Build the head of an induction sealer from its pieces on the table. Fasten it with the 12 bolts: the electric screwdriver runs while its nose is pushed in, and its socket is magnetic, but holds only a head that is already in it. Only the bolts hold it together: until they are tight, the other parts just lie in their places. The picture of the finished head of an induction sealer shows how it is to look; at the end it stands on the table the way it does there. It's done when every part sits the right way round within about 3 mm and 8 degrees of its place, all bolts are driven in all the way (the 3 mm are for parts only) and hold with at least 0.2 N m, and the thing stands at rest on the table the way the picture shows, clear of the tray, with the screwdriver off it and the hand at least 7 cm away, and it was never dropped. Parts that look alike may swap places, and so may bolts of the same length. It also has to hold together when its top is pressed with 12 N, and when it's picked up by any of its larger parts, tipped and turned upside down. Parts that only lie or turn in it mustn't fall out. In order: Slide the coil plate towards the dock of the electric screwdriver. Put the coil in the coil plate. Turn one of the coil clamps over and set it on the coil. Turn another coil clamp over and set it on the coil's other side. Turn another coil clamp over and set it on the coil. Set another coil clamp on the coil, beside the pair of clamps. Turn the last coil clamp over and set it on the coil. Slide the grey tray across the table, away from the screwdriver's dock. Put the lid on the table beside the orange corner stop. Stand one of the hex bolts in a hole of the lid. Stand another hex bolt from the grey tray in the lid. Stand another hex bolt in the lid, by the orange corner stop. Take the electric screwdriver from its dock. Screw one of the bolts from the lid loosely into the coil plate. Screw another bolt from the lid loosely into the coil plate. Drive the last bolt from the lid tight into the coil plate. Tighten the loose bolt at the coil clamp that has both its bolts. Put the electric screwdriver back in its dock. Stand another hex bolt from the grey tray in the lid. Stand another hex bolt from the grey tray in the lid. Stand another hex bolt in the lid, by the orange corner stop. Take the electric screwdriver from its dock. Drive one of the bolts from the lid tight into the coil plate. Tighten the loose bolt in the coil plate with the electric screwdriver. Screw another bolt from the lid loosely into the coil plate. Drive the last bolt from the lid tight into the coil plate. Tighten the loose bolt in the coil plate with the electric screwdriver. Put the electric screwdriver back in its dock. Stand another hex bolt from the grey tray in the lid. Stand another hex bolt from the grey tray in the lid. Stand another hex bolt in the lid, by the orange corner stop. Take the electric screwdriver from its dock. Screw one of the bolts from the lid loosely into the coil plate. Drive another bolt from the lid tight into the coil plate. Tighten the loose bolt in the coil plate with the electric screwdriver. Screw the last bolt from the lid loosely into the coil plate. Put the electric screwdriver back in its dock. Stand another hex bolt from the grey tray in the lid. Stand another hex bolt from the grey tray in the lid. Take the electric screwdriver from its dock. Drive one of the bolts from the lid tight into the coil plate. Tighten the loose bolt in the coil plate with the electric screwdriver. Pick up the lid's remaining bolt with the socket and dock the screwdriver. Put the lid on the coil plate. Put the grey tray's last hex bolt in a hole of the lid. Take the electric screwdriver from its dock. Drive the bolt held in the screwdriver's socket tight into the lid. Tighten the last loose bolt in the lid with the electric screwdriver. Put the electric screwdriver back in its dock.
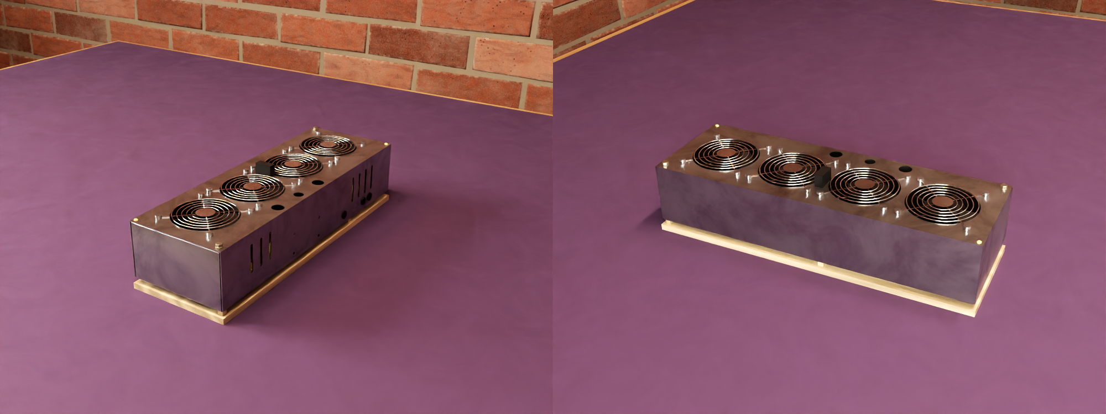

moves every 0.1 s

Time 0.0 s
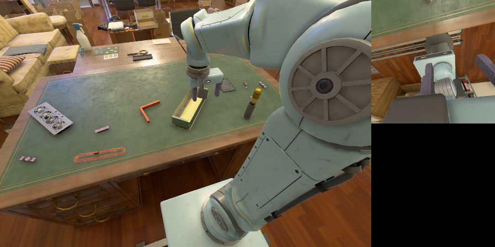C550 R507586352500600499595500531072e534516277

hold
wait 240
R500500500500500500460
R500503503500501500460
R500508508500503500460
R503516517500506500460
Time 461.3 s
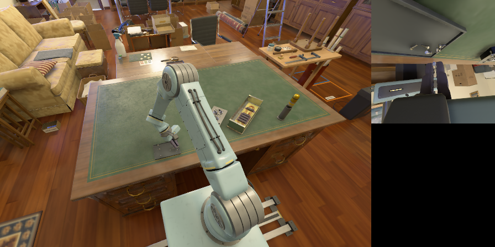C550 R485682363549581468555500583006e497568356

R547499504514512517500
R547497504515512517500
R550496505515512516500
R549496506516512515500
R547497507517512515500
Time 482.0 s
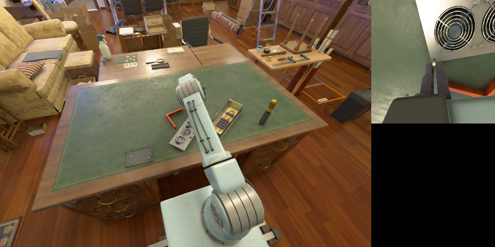C550 R510682438515598491452500412006e503594370

R503504499
R500503500
R500502500
R500502500
R499502500
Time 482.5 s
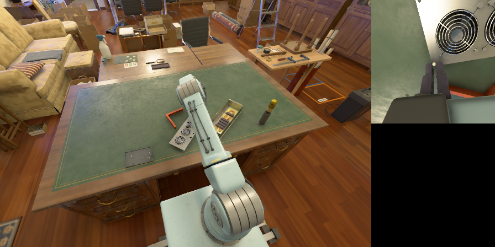C550 R511683438515598491452500412006e503595370

hold
R499502500
hold
R500501501
hold
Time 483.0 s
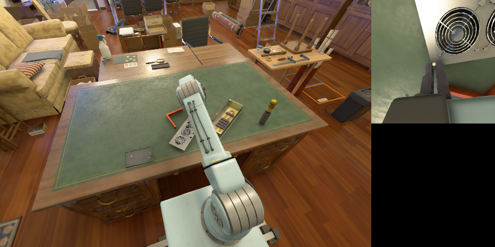C550 R511684438515598491452500412006e503595370

hold
R500500500
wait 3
R500501500
hold
R500501500499500500515
R500501500499500500506
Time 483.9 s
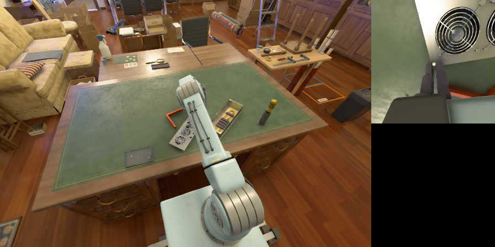C550 R511684438515598491452499412006e503596370

hold
hold
hold
hold
hold
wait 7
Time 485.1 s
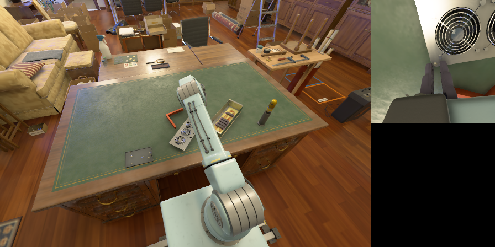C550 R511685438515598490452499412012e503596370

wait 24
R500499500
R501495501
R501490501
R501485501
R500480501
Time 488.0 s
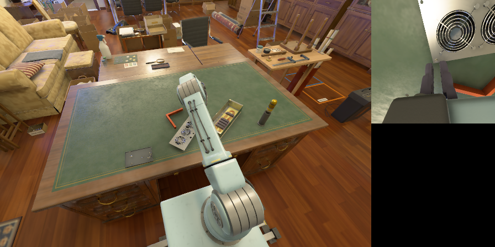C550 R511680438515598490452499412012e503594370

R499471500
R499463499500500500532
R499454499
R500449499
R501448500
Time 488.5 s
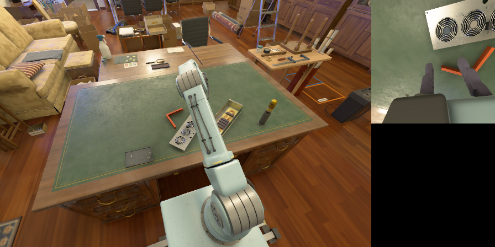C550 R511659438515598491452499412042e503581366

R505451501
R514459498500500500500
R526469495
R539483492501499501500
R549493491501498502500
